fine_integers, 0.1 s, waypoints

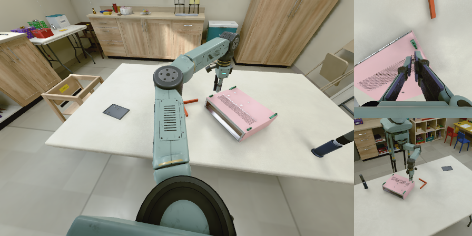R 854 -149 158, 1 -6 -100, 99 11 0, 6. Base. Camera 233 11 573, 65 9 -75, 13 -99 0
85413,-14939,15839,20679,22978,-628,562,0,0,0

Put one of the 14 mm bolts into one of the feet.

85373,-15408,15235,19625,23478,-1061,0,0,34,-1
